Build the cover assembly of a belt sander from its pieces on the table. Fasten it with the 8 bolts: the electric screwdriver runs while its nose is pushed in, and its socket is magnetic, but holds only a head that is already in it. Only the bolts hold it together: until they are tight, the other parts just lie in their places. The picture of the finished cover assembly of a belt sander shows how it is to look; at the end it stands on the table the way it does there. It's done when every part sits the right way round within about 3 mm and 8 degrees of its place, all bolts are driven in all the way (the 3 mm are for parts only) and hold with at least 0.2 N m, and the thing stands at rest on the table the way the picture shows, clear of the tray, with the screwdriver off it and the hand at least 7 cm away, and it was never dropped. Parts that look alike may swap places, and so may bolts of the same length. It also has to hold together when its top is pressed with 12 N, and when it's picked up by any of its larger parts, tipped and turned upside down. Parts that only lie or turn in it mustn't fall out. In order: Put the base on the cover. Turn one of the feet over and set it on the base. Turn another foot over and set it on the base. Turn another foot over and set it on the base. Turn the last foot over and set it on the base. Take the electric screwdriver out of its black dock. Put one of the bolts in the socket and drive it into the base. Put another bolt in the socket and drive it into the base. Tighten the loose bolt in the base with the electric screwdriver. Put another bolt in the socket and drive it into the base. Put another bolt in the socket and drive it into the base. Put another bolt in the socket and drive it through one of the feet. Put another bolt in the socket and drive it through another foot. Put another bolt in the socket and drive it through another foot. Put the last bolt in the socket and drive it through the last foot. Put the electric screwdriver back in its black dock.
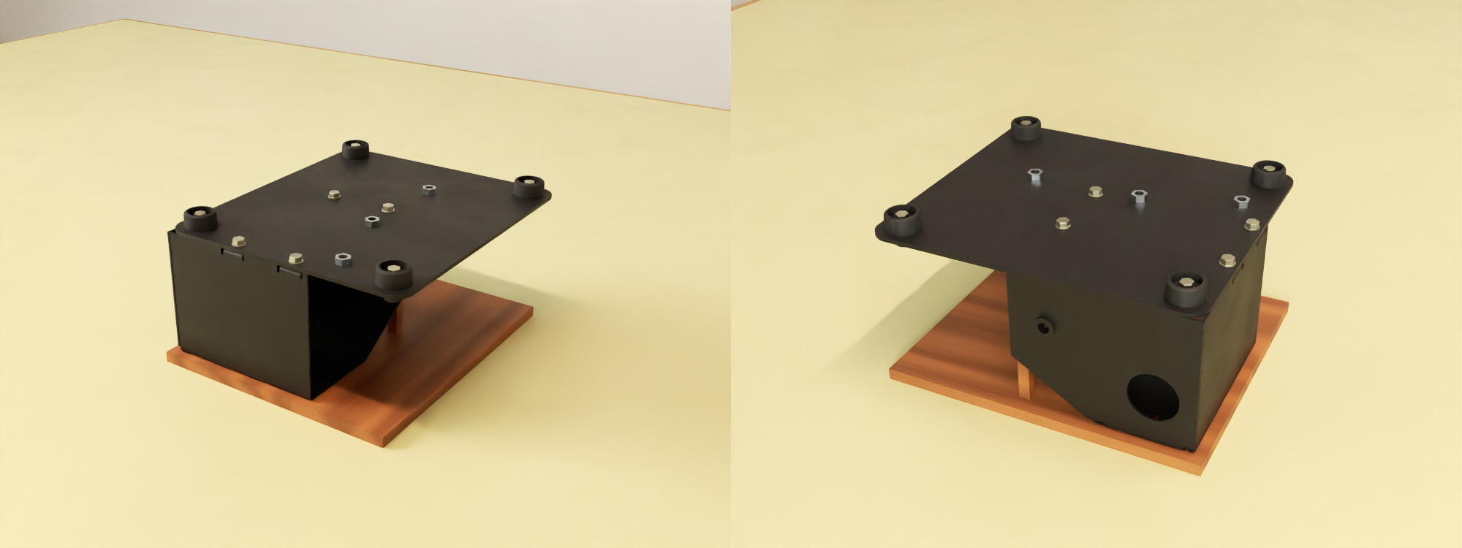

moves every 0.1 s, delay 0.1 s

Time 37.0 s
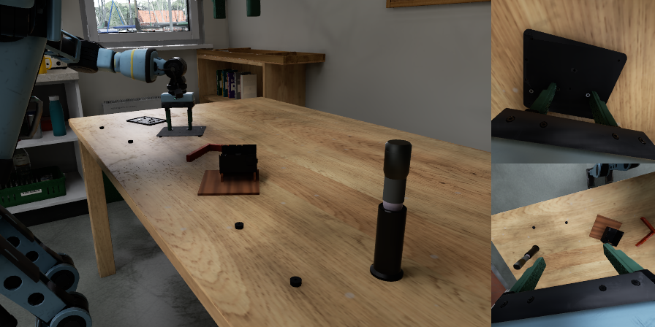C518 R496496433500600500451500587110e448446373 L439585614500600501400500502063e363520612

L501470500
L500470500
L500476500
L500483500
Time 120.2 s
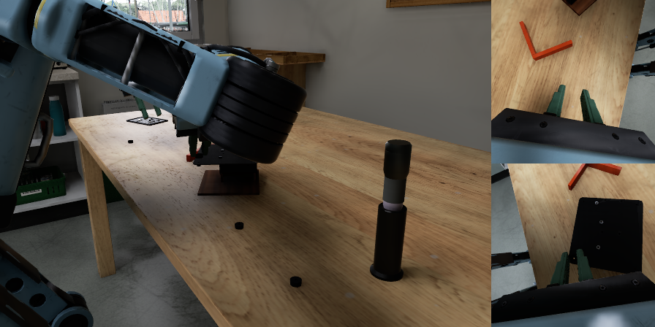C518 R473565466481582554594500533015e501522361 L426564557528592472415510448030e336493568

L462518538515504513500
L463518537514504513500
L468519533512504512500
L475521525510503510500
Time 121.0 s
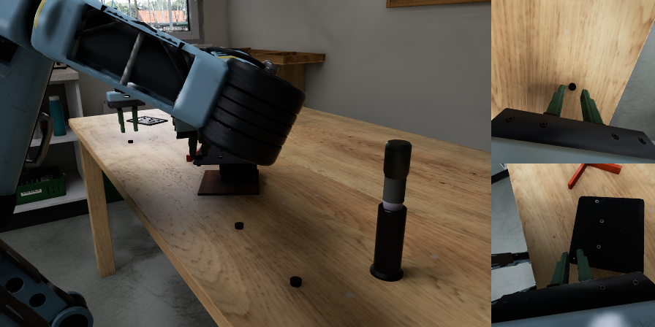C518 R473565466481582554594500533015e501522361 L403581580500600500410499457030e335495567

L500507500
hold
hold
hold
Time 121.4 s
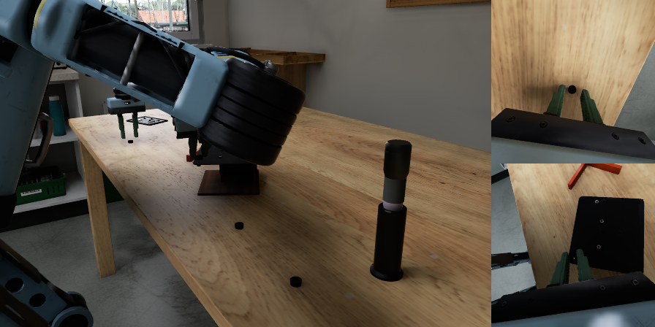C518 R473565466481582554594500533015e501522361 L403584580500600500410500457030e335495567

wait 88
R500501500 L500501500
R500502500 L500503501
R499503500 L500506502
R499503500 L499508502
R499503501 L499508501
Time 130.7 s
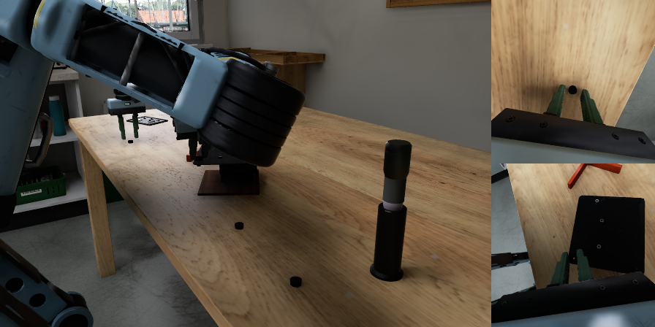C518 R473566466482582554594500533015e501522361 L403586581500600500410500457030e336496567

R499502501 L500506500
R499502501 L500505500
hold
R500500500
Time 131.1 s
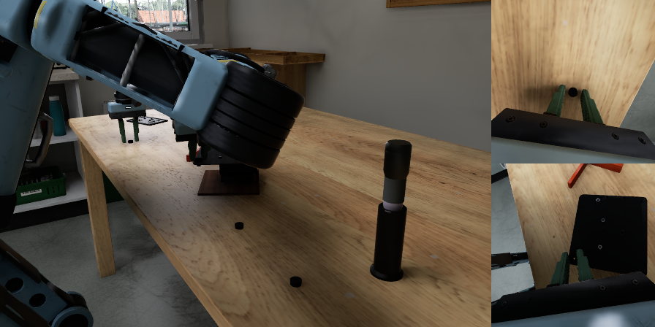C518 R472567466482582554594500533015e501523361 L403588581500600500410500457030e337497568

L500499500500500500470
hold
hold
hold
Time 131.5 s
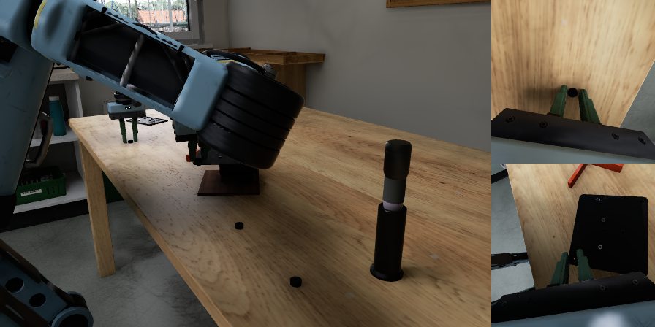C518 R472567466481582554594500533015e501523361 L403588581500600500410500457016e337497568

hold
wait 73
R500500500500500500515
R500500500500500500512 L500496500
L501492500
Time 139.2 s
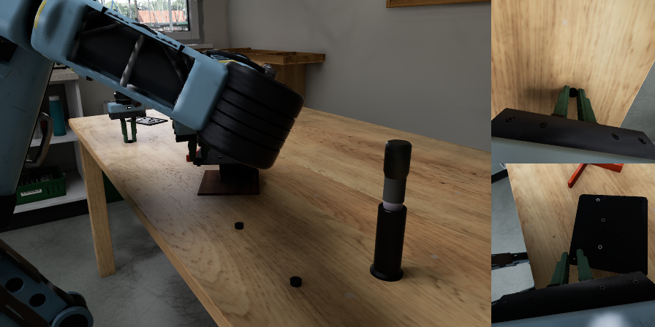C518 R472567466481582554594500533027e501523361 L403587581500600500410499457016e336497568

L503485497499500499500
L507480493498499497500
R500497500 L515478486495498495500
R500492500 L522478478492498493500
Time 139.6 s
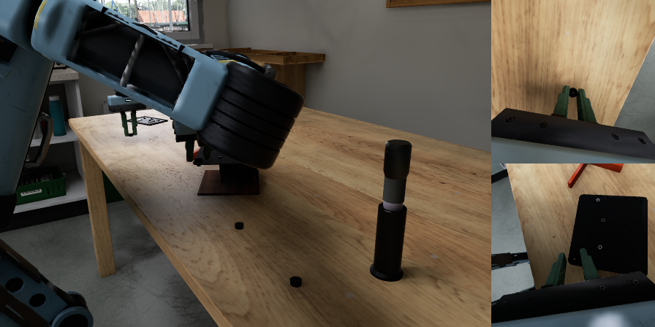C518 R472567466481582554594500533027e501523361 L406579577504600496410502456016e335494567

R502486500501502502500 L529479471490497491500
R504481501503506505500 L533481466488496489500
R508477502505512511500 L536482463487497488500
R512475504508518517503 L537483462487497488500e509501503
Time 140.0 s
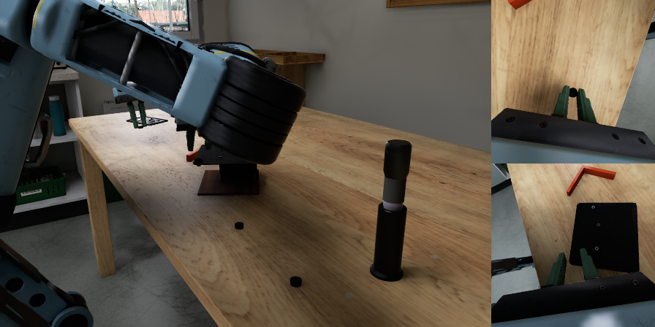C518 R474559467480578559597507524027e501521359 L420571563520596480413507451016e336495568

R517475505511523524500 L537482463487496488500
R521476505513527530500 L536482465486496488500
R522477505513526534500 L535483464486497489500
R522474506514524536500e491505479 L536481464486497489500
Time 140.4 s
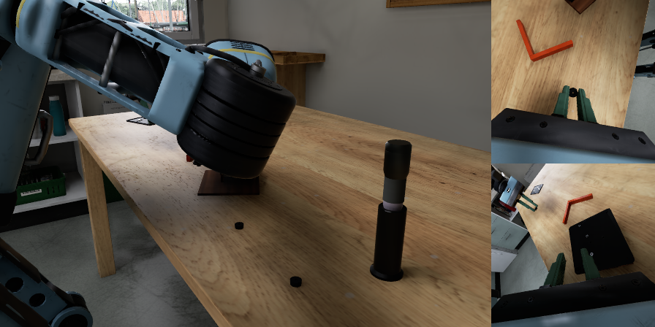C518 R482548469477556580588547493030e496522348 L436563547537585463418511444016e341497569

R523474505514521537500 L536481464486497489500e515508504
R523474504514518539500 L536480464486497489500
R523473504514515540500 L536478465486497489500
R522477504513512540500 L535481464485497489500
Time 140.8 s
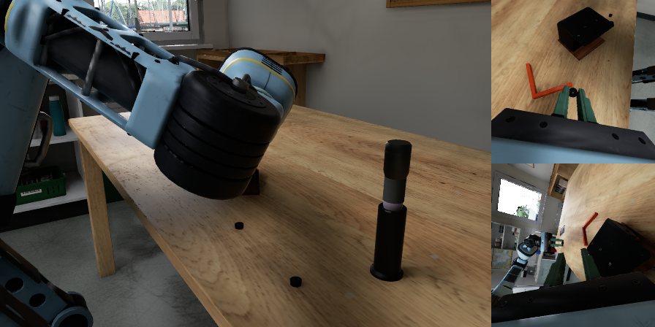C518 R493536470478524595544589488030e491525342 L452554531551569448422511438016e349501571

R518480509511508534500 L535480465485497489500
R512484514509505526500 L535480465486498489500
R506489519507503517500 L535480465486498489500
R501495520504501509500 L536479465485498490500
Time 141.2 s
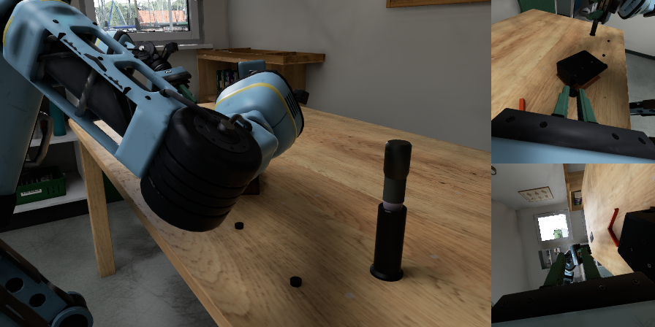C518 R499529476482502598503600499030e488534348 L467546515563547438426509433016e360510570

R499498516501501504500 L535478465485498490500e531522495
R499499511 L535478466485499490500
R499500505 L534479466485499490500
L532479467486499490500
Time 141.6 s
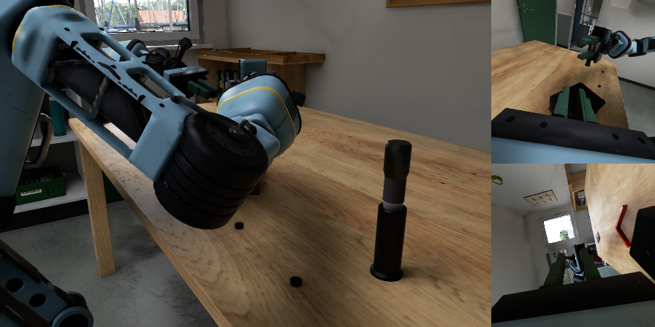C518 R498528481482500598500600500030e490535352 L483536500569522431428504430016e374521566

L528482471487499491500
L524485476489499492500
L517489483492499495500
L510493489495499497500
